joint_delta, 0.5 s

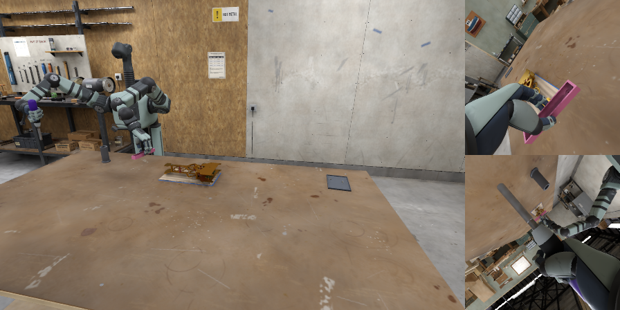R joints 144 39 -14 88 -71 -22 -139, 584 -275 275, 93 34 -11, -35 93 -9, 0, tips 29 53 87, 16 30 59, 5 30 58, -8 27 53. L joints 125 7 27 70 70 -20 30, 600 298 120, 1 0 -100, -32 -95 0, 17, tips 13 -24 104, 19 -54 105, 5 -54 105, -8 -36 47. Torso joints 598. Base. Camera 1718 847 526, -94 -9 -34, -10 100 0

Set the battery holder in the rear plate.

R501499498501500499501500t499502499i502508489m500507489r499510493 L489450394440491374563485t501488497i500506498m499506498r500501501 T501 B500500500
